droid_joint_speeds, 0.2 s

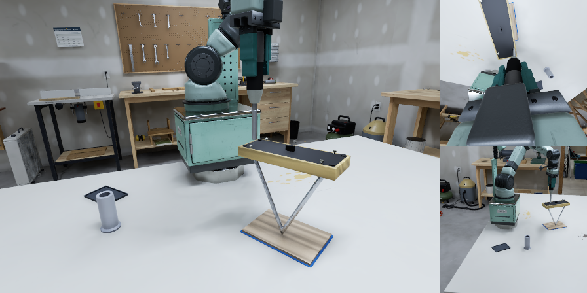R joints -69 44 -99 119 -134 -76 103, 362 -28 367, 0 0 -100, 49 -87 0, 34. Camera 816 -258 370, -91 30 -30, 33 94 -4

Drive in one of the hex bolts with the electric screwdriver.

[0.00, 0.00, 0.00, 0.00, 0.00, 0.00, 0.00, 1.00]
